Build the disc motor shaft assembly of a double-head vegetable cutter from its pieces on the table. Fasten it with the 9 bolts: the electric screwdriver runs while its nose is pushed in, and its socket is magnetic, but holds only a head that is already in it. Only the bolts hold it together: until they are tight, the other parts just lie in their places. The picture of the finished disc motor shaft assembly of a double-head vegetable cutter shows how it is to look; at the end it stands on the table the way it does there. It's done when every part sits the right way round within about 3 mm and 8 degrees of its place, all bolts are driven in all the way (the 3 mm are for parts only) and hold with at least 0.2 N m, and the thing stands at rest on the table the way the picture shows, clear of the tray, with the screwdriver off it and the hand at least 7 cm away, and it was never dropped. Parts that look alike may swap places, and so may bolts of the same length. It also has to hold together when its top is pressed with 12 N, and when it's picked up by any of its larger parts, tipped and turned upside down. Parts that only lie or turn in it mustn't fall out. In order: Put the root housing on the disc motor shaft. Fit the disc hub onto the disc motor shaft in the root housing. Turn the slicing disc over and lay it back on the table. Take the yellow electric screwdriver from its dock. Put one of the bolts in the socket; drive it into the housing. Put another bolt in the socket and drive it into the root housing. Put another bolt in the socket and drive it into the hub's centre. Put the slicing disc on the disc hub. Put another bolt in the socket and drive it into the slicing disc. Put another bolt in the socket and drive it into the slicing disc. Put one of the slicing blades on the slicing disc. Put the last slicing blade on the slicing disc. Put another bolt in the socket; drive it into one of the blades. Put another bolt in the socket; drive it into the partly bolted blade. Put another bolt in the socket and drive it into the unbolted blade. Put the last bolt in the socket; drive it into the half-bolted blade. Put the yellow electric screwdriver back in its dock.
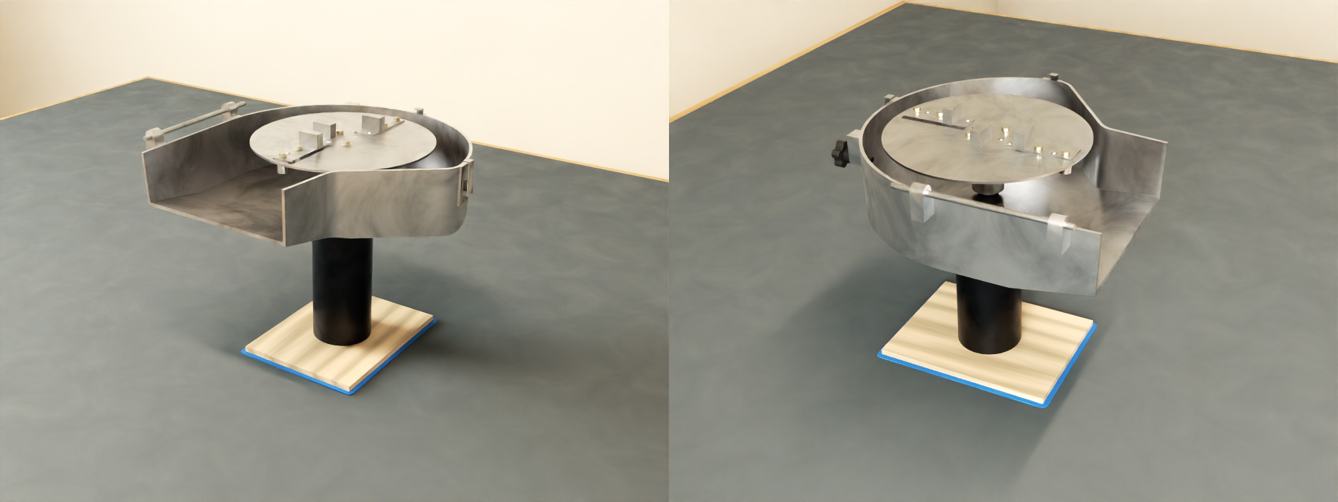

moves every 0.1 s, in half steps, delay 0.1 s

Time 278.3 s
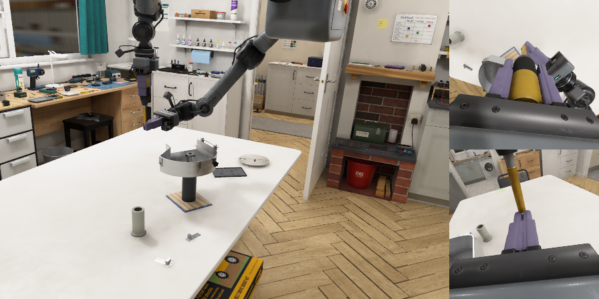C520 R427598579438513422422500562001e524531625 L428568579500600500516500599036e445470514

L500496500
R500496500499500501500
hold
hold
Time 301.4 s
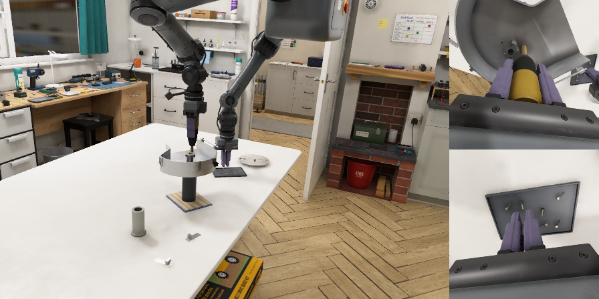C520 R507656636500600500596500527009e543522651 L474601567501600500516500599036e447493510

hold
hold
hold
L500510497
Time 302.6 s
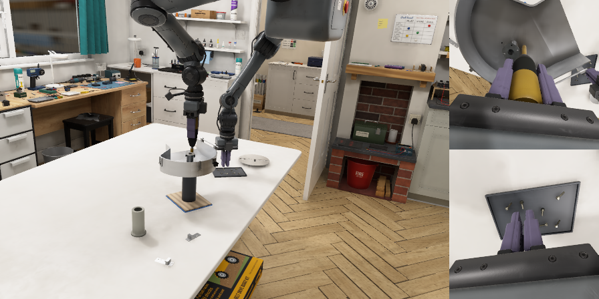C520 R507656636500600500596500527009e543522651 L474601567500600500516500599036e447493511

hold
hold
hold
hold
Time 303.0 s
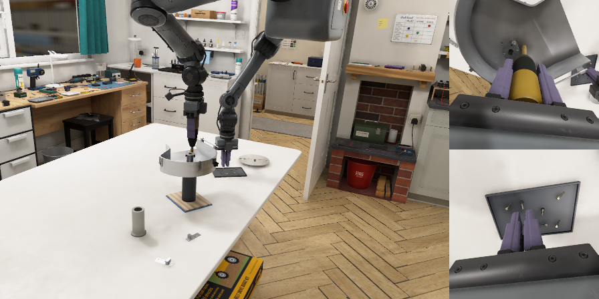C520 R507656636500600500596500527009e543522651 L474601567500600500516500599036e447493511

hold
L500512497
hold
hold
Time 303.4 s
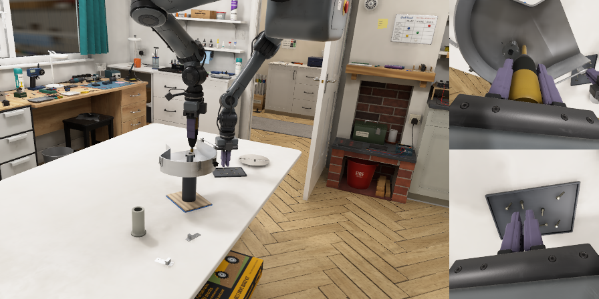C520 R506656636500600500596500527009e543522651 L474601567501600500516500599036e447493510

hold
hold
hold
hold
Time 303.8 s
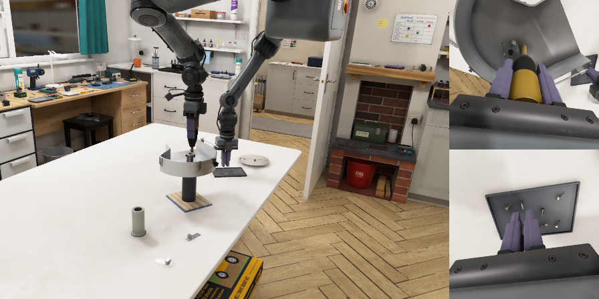C520 R507656636500600500596500527009e543522651 L474602567501600500516500599036e447493510

hold
hold
L501510499
hold
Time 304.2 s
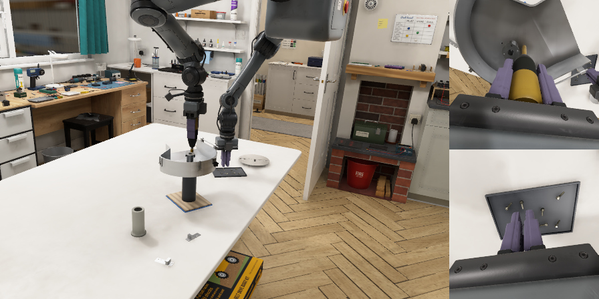C520 R507656636500600500596500527009e543522651 L474602567501600500516500599036e447493510

hold
hold
hold
hold
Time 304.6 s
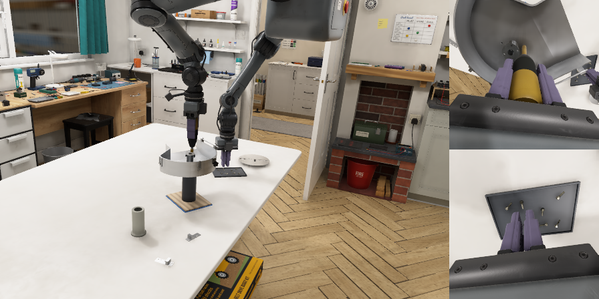C520 R506656636500600500596500527009e543522651 L474602567500600500516500599036e447493510

hold
hold
hold
hold
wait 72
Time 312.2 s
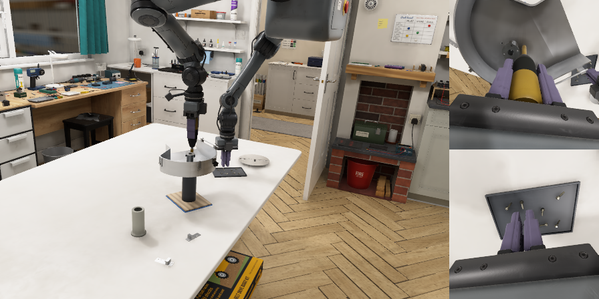C520 R507656636500600500596500527009e543522651 L474602567500600500516500599036e447493511

hold
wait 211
R500502500 L501506499
R500508500 L501500499
R500516500 L501488499
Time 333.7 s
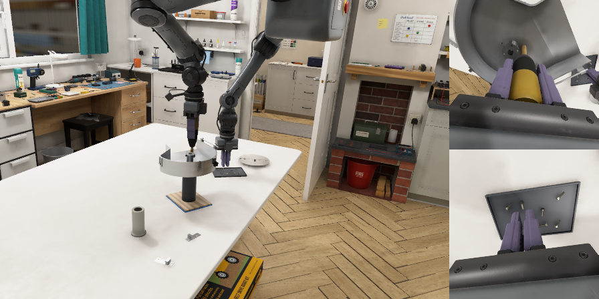C520 R506656636500600500596500527009e543522651 L474602567500600500516500599036e447493511

R500522500 L501470499
R499524501 L501452499
R499520501500498500500 L499436501e488458495
R500514500e489506488 L497430500
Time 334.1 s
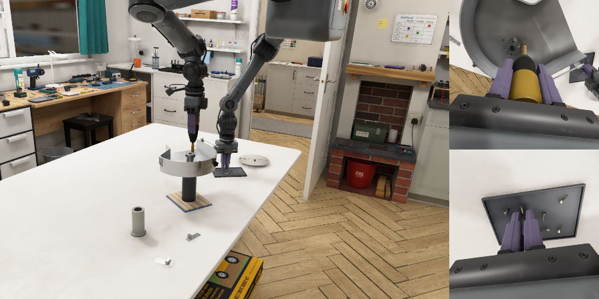C520 R506660636500600500596500527009e542525647 L474595566500600501516499599036e445490509

R500508500 L494430503
R496506501 L486434505
R501506501 L473442508
L455450513
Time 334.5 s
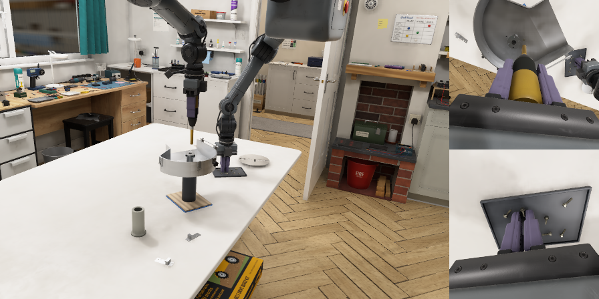C520 R506663636500600500596500527009e540526645 L473580567500600501516499599036e443480508

L435460518
L420466521
L414470524
L412470525e501472507
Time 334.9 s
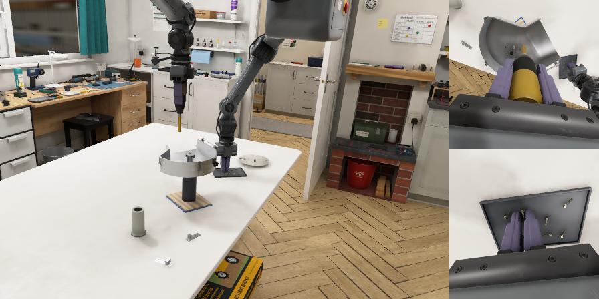C520 R506663636500600500596500527009e540526645 L459571571501600500516500599036e442473506

L412472525
L412472525
L424476520
L440480516
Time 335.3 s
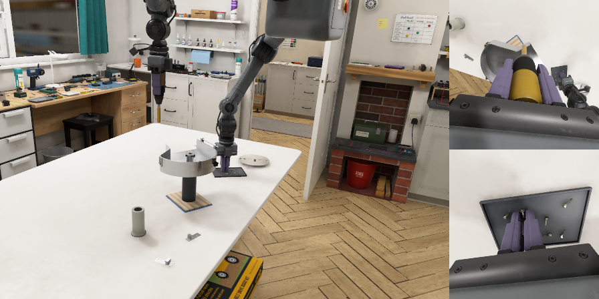C520 R506663636500600500596500527009e540526645 L439565576501600500516500599036e443468508

L458486513
L474492507
L490496504
hold
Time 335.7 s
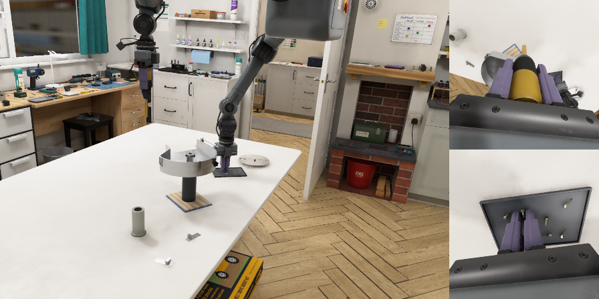C520 R506663636500600500596500527009e540526645 L429562579500600500517500599036e444467512

L500498500
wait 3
R500500500
R500498500
R500498500
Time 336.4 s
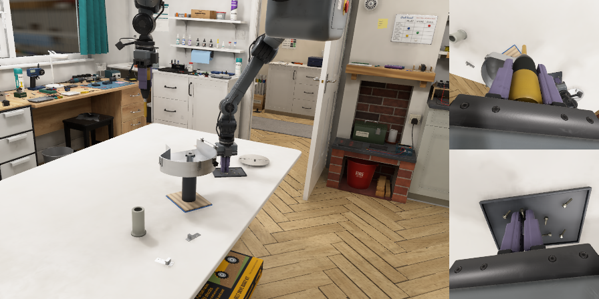C520 R506663636500600500596500527009e540526645 L429562579500600500516500599036e444467512

hold
hold
hold
R500500500500500500497
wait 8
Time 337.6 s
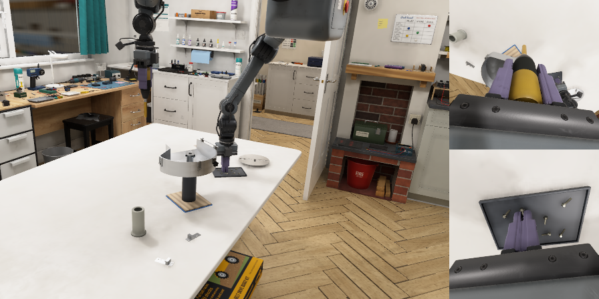C520 R506662636500600500596500527002e540526645 L429562579500600500516500599036e444467512

R499502501
R499506501
R499506499
hold
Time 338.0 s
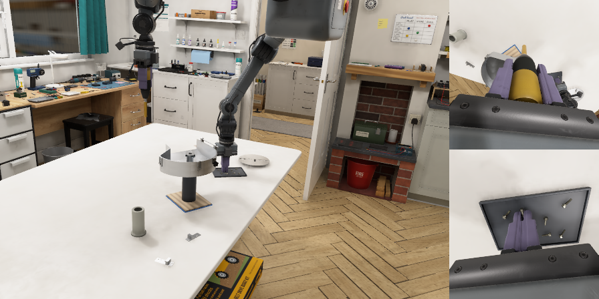C520 R506663636500600500596500527003e540526645 L429562579500600500516500599036e444467512

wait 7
R499504499500500500497
R499496499
R499486499
R495468497498494504500
R486452494494486508500
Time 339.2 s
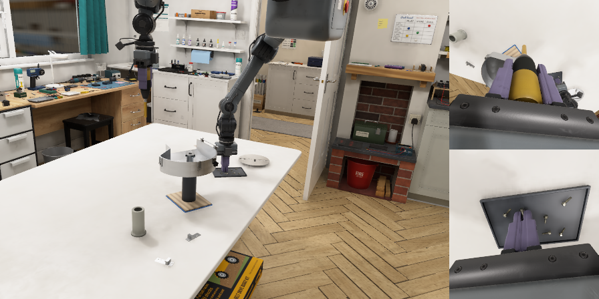C520 R506661636500600500596500527002e540525646 L429562579500600500516500599036e444467512

R475438484487474512500
R466428477483464517500
R456424469482454524500
R450422465479448530500
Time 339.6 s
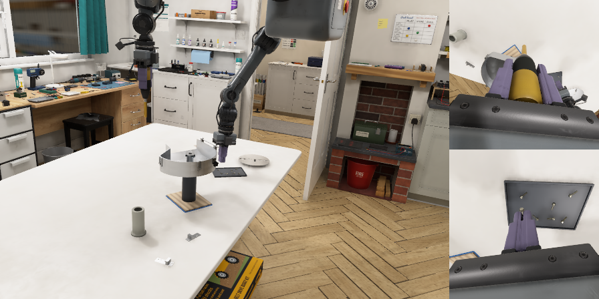C520 R501648632491599491589512545001e544515656 L429562579500600500516500599036e444467512

R445420463478444536500
R444420464482444540500
R443420463485448543500
R443422460486450545500e506468519
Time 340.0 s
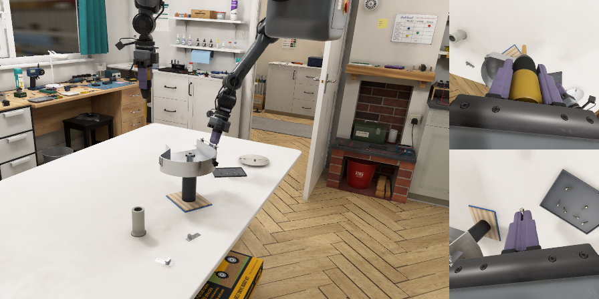C520 R489630624474592470556540572001e548505664 L429562579500600500516500599036e444467512

R440424460489452548500
R439426458492454551500
R436432458493456555500
R433442455495458558500
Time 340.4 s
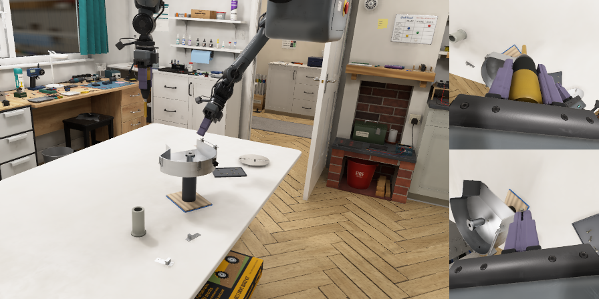C520 R475613615458576450508558581001e549499667 L429562579500600500516500599036e444467512

R428456452498464558500
R422466449500468559500
R418476447501470564500
R418484447502474565500
